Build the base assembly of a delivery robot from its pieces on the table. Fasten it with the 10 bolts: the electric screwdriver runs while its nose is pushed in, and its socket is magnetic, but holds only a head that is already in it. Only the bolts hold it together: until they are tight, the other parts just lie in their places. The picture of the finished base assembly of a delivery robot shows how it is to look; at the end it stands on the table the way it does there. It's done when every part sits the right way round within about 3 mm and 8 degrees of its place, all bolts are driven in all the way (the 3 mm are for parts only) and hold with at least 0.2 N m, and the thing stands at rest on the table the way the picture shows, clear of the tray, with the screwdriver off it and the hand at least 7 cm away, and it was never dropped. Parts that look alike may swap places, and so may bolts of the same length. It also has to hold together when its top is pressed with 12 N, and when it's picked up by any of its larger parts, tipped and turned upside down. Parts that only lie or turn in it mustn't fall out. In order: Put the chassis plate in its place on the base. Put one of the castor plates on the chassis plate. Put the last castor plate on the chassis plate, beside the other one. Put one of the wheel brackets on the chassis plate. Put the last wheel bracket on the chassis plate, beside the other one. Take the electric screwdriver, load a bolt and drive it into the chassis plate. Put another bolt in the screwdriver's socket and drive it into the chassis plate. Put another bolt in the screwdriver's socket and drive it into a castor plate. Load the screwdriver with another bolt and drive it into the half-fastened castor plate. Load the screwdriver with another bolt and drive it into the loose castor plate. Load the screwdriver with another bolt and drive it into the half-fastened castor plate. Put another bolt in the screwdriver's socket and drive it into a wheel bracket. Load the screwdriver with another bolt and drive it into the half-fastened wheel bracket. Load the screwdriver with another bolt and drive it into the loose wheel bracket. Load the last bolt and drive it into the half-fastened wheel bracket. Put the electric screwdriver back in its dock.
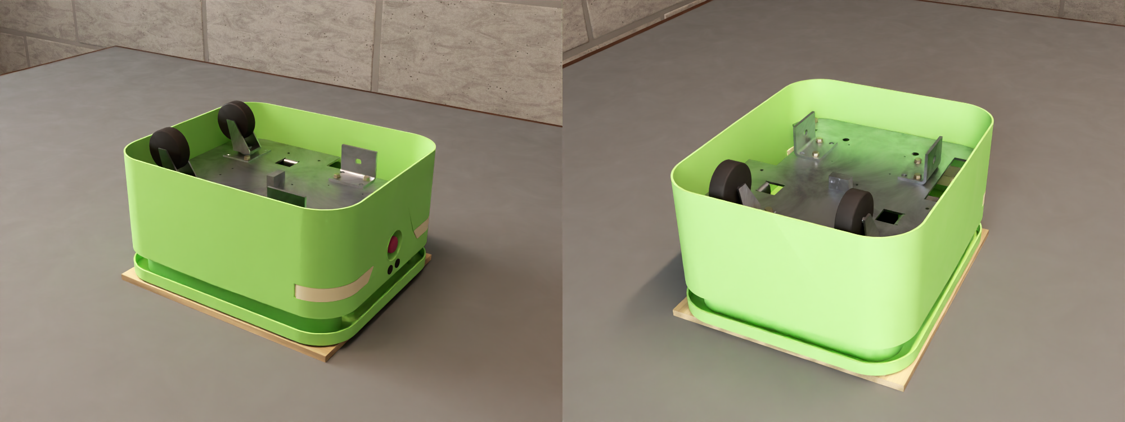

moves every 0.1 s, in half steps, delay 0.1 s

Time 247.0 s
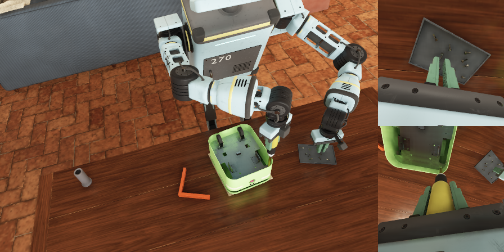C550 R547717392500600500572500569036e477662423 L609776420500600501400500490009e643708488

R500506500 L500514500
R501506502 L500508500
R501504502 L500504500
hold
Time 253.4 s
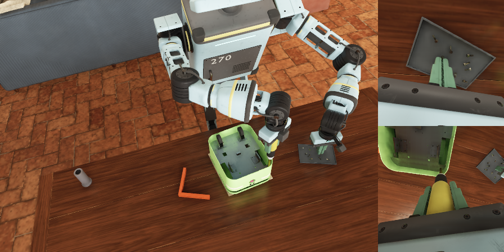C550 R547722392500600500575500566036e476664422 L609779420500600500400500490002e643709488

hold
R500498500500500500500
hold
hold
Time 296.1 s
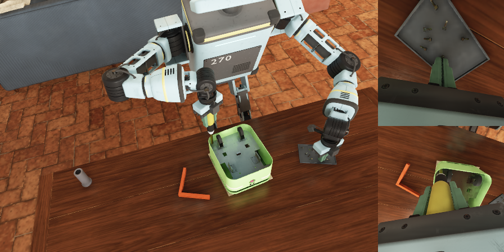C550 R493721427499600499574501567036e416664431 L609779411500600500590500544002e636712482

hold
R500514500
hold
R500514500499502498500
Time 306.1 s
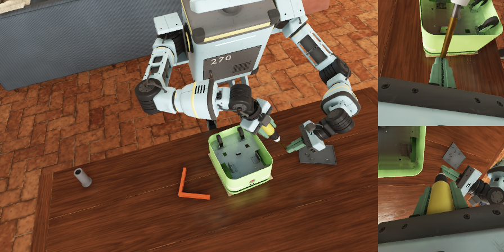C550 R547711402549587504562462568036e446671420 L567745404426567495494500600002e628719480

L499494498
L498490501
L496490499
L494490500
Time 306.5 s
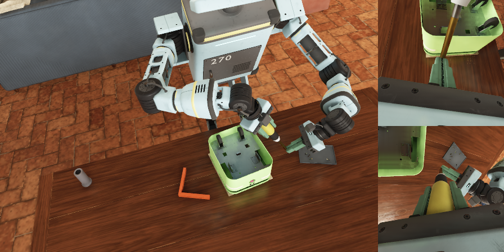C550 R547711402549587503563462568036e446671420 L567745404427568495494500600002e628719480

hold
hold
hold
L498500501
L502504499
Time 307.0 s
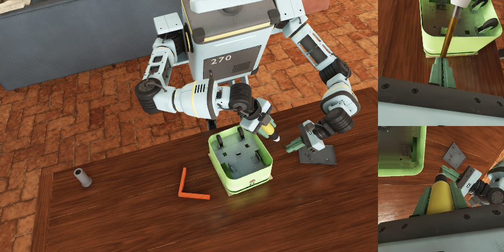C550 R547710402549587503562462568036e446671420 L566744404427568495493500600002e628719479

hold
L500500500
hold
hold
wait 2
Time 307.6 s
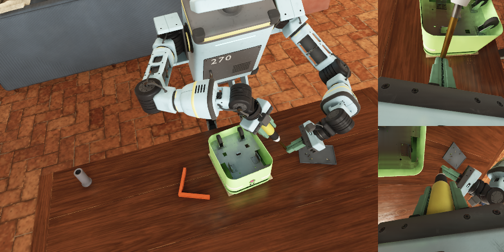C550 R547711402549587503562462568036e446671420 L567745404426568495494500600002e628719480

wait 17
L498500501500500500514
L498500501501500502512
hold
L502502499500500500500
hold
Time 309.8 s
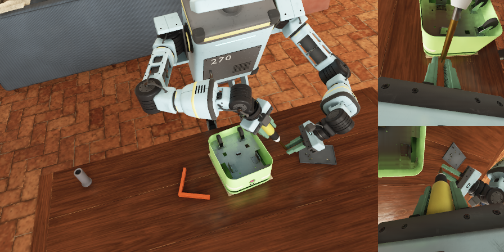C550 R547711402549587503562462568036e446671420 L566745404426567495494500600014e628719480

R492486501 L509492501
R483472499 L524482503
R466464511499500504500 L547486503492506490500
R448466528500500513500 L570502507486516477500
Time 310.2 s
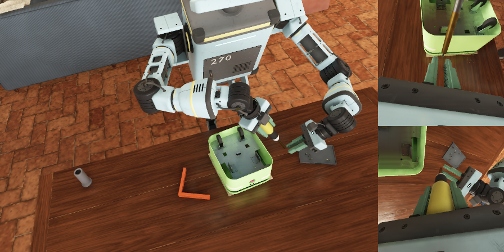C550 R545708402549587503562462568036e444670421 L569743404426567495494500600014e629718480

R433468541499500523500e468454512 L576518509481524466500
R422474551499500534500 L576530509478530459500
R417478556498500539500 L572534508479536454500
R417478555498500540500 L568532507481538454500
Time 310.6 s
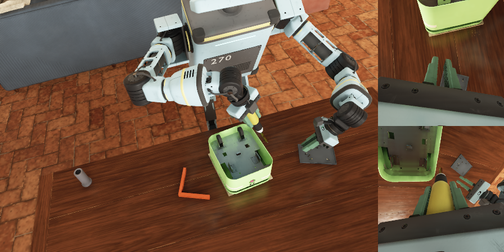C550 R531702410534594502568474569036e438662423 L585747406443582496512513598014e635713482

R417476555500500538500 L566530508485538454500
R417476556499500534500e478458518 L568528507490540455500e515474495
R428500551500500525500 L574530507492542456500
R445530539501500515500 L578532508495540458500
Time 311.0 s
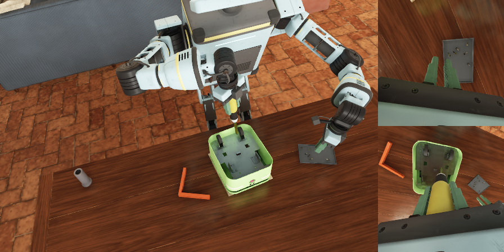C550 R513697422507600500572495569036e433653427 L600754407474597498545514588014e638708481

R468550523 L567538505498530467500
R487556511501500502500 L550546505499518479500
R497548503 L528546503501508489500
R501534502 L511536503
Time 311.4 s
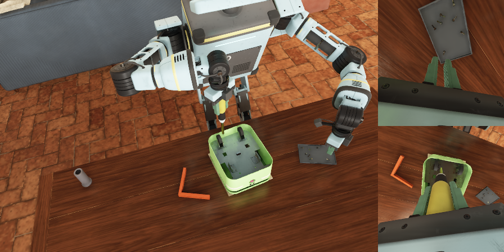C550 R505707428500600500572500569036e428656427 L614762409498600500567501575014e640707482

R500518500 L501522502
R500506500e502496499
Le503496501
Re502498499
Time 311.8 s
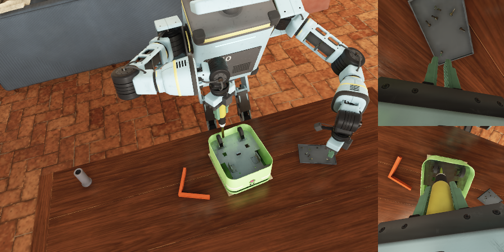C550 R505712427500600500572500569036e428658427 L616767409500600500567500574014e640709483

L501494496498500501500e498488501
Re503508497
Le496490501
Re501508497
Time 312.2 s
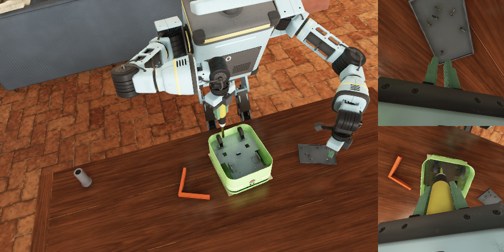C550 R505711427501600499572500569036e428657427 L616766409500600499567501574014e640708482

L501492497e498492501
hold
hold
hold
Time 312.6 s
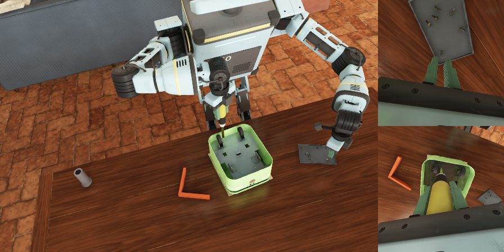C550 R505711428500600500572500569036e428657427 L616766409500600499567501574014e640707483

hold
hold
hold
hold
hold
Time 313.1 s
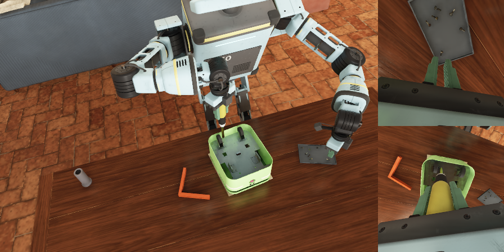C550 R505712428500600500572500569036e428657427 L616767409500600500567500574014e639708483

hold
L500500500
hold
hold
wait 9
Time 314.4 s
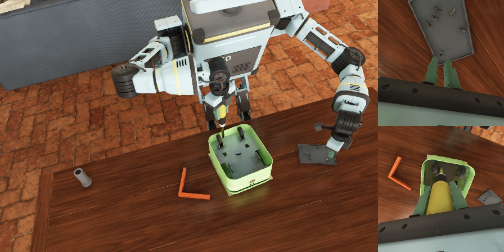C550 R505712428500600500572500569036e428657427 L616767409500600500567500574014e639708483

hold
hold
hold
hold
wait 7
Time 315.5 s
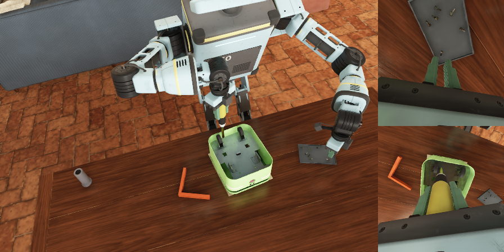C550 R505712428500600500572500569036e428657427 L616767409500600500567500574014e639708483

hold
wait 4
L500502500500500500497
R500504500 L499514503500498500507
R499512498 L496530506500496500500
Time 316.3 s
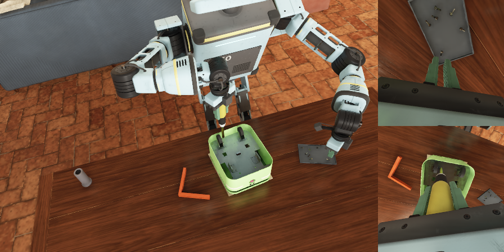C550 R505712428500600500572500569036e428657427 L616768409500600500567500574011e639708483

R499516496 L496538506499496498500
R499518496 L497536503499496498500
R499516498 L497532503
R499512498 L498524501
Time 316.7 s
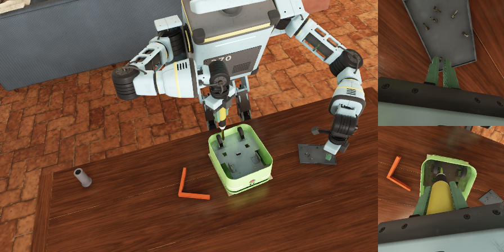C550 R505716427500600500572500569036e428659427 L615775410501600500565500576011e638711483

R498508501 L500516500
R498508501 L500508500500500500496
R500506500
R500506500
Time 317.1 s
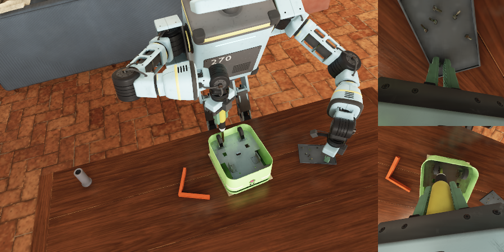C550 R505718427500600500572500569036e427661427 L615779411500600500565500576007e637713483

R500508500 L499500504
L499500511
L499500511
L500500506500500500503
